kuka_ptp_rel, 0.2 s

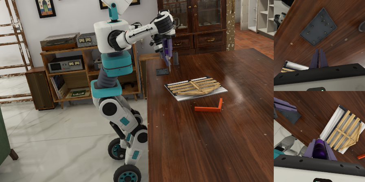R joints 111 43 -94 118 -72 92 53, 372 -152 210, 1 0 -100, 38 -92 0, 35. L joints 79 41 -88 118 -110 71 31, 438 71 71, 23 -27 -93, 75 67 0, 6. Torso joints 302. Base. Camera -128 -1794 663, 14 92 -37, 97 -20 -13

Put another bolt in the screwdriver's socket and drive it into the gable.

R: PTP_REL {A1 0.75, A2 6.39, A3 -1.32, A4 5.04, A5 -0.39, A6 -0.18, A7 12.94}
R: GRIP(0.4)
L: PTP_REL {A1 -0.38, A2 -2.34, A3 0.61, A4 0.79, A5 -2.65, A6 9.14, A7 23.77}
L: GRIP(8.0)
